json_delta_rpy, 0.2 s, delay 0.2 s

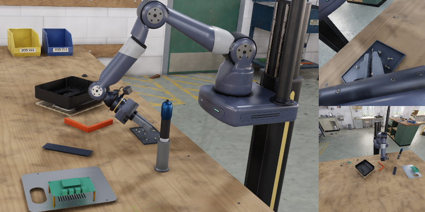R 419 21 42, -70 50 -50, 60 80 -3, 6. Base. Camera 1024 1420 664, -39 -86 -33, -92 39 8

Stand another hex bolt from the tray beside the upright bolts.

{"arm": {"position": {"x": 3.8, "y": -29.7, "z": -1.9}, "rotation": {"roll": -11.9, "pitch": -2.7, "yaw": -4.4}, "grip": 0.03}}
